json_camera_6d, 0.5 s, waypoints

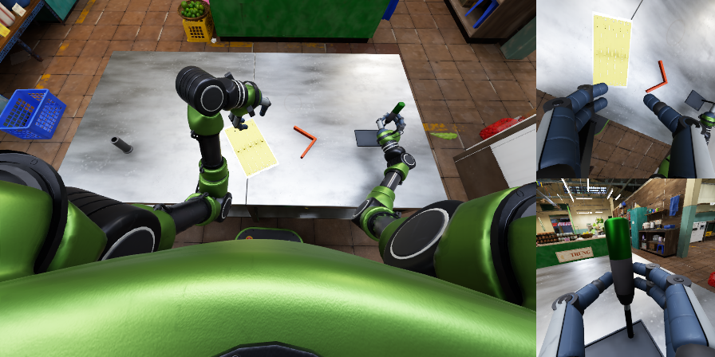R 564 -277 851, 38 -87 32, 93 35 -13, 23, tips 0 -24 145, 12 16 147, -12 17 146. L -49 -190 588, 9 7 99, 88 -47 -5, 49, tips 0 34 146, 12 -32 146, -12 -33 147. Base. Camera 1577, 0 -36 -93
{"right": {"position": [0.564, -0.277, 0.851], "rotation": [-0.001, -0.351, -0.936, 0.926, 0.354, -0.134], "gripper": 0.023, "thumb": [0.000, -0.024, 0.145], "index": [0.012, 0.016, 0.147], "middle": [-0.012, 0.017, 0.146]}, "left": {"position": [-0.049, -0.190, 0.588], "rotation": [-0.466, -0.879, 0.100, 0.880, -0.472, -0.047], "gripper": 0.049, "thumb": [0.000, 0.034, 0.146], "index": [0.012, -0.032, 0.146], "middle": [-0.012, -0.033, 0.147]}, "base": [0.000, 0.000, 0.000]}

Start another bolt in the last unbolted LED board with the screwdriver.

{"right": {"position": [0.565, -0.283, 0.839], "rotation": [-0.001, -0.348, -0.937, 0.925, 0.355, -0.133], "gripper": 0.008, "thumb": [0.000, -0.003, 0.137], "index": [0.012, -0.002, 0.139], "middle": [-0.012, 0.000, 0.139]}, "left": {"position": [-0.048, -0.190, 0.588], "rotation": [-0.466, -0.879, 0.101, 0.880, -0.472, -0.048], "gripper": 0.049, "thumb": [0.000, 0.033, 0.145], "index": [0.012, -0.032, 0.146], "middle": [-0.012, -0.033, 0.147]}, "base": [0.000, 0.000, 0.000]}
